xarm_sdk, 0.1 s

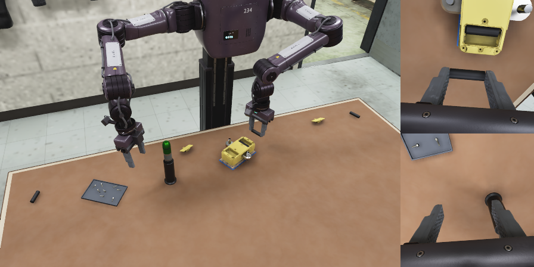R 470 -518 921, 9 11 -99, -77 64 1, 66. L 409 -10 864, -1 1 -100, -89 -45 1, 48. Base. Camera 1326 -548 1736, -72 23 -65, 31 95 -1
right.set_servo_cartesian([470.1, -518.4, 921.1, 179.7, 8.1, -130.0])
right.set_gripper_position(506)
left.set_servo_cartesian([409.2, -10.1, 863.5, 179.5, 0.6, -63.0])
left.set_gripper_position(371)
base.move(0.0, 0.0, 0.0)

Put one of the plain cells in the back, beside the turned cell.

right.set_servo_cartesian([470.7, -518.2, 921.3, 179.7, 8.1, -130.0])
left.set_servo_cartesian([405.7, -38.4, 863.8, 180.0, 0.5, -63.6])
left.set_gripper_position(310)
